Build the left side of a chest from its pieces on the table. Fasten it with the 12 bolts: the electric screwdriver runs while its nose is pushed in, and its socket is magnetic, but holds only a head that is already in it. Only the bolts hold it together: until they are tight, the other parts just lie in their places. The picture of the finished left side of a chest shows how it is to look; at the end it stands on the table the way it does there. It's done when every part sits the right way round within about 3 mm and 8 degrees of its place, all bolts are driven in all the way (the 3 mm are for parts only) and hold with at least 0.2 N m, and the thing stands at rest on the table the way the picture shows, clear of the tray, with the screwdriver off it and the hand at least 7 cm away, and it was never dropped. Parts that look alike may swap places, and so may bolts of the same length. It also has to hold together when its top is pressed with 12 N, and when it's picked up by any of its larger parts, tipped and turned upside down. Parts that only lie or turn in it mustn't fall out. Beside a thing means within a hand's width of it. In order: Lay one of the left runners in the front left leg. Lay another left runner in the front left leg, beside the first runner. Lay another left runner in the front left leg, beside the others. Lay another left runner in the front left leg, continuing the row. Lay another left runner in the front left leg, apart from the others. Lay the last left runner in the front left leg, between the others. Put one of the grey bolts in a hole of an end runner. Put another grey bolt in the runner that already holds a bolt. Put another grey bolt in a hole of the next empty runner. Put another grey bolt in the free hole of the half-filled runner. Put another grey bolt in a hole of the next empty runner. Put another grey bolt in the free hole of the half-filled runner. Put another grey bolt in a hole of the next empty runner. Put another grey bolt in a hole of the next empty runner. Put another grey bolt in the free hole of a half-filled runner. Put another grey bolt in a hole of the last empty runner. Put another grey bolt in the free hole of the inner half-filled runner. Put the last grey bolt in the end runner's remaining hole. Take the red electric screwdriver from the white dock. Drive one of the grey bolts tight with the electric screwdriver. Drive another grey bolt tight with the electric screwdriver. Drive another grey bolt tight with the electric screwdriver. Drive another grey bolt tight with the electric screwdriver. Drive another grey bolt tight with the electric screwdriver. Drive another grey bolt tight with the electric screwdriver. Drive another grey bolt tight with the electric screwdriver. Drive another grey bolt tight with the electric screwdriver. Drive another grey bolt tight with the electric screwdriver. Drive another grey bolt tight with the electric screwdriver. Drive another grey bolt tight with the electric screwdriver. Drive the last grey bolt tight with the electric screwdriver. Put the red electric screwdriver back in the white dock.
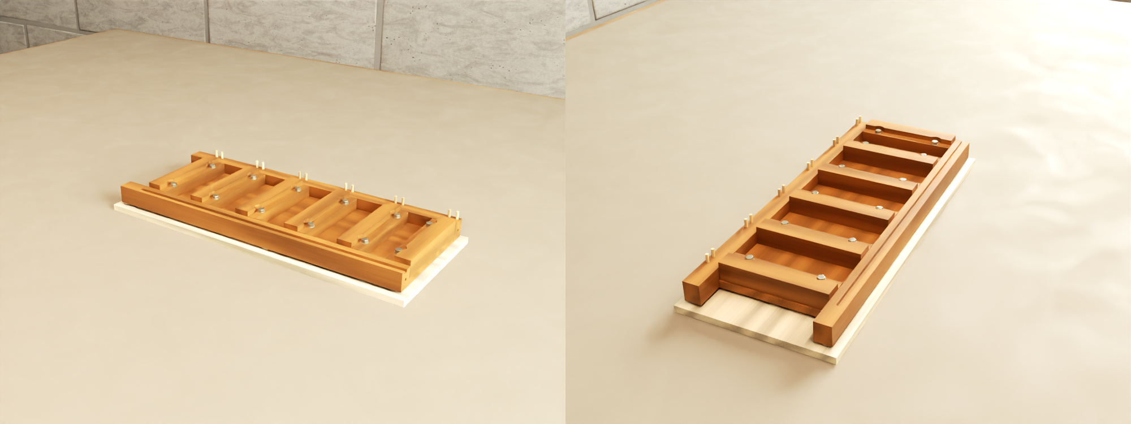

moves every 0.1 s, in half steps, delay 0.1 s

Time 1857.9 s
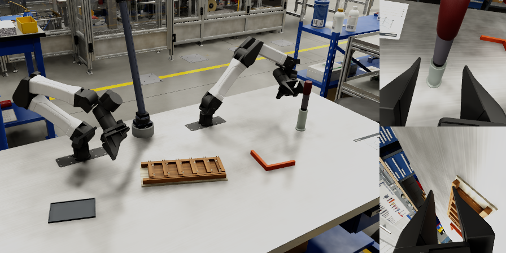C528 R438698542553564444467576555030 L631679655526538411406489468065

hold
hold
hold
hold
hold
hold
hold
hold
hold
hold
hold
hold
hold
hold
hold
hold
hold
hold
hold
hold
hold
hold
hold
hold
hold
hold
hold
hold
hold
hold
hold
hold
hold
hold
hold
hold
hold
hold
hold
hold
hold
hold
hold
hold
hold
hold
hold
hold
hold
hold
hold
hold
hold
hold
hold
hold
hold
hold
hold
hold
hold
hold
hold
hold
hold
hold
hold
hold
hold
hold
hold
hold
hold
hold
hold
hold
hold
hold
hold
hold
hold
hold
hold
hold
hold
hold
hold
hold
hold
hold
hold
hold
hold
hold
R500500500
hold
hold
hold
hold
hold
hold
hold
hold
hold
hold
hold
hold
hold
hold
hold
hold
hold
hold
hold
hold
hold
hold
hold
hold
hold
hold
hold
hold
hold
hold
hold
hold
hold
hold
hold
hold
hold
hold
hold
hold
hold
hold
hold
hold
hold
hold
hold
hold
hold
hold
hold
hold
hold
hold
hold
hold
hold
hold
hold
hold
hold
hold
hold
hold
hold
hold
hold
hold
hold
hold
hold
hold
hold
hold
hold
hold
hold
hold
hold
hold
hold
hold
hold
hold
L501504503
done
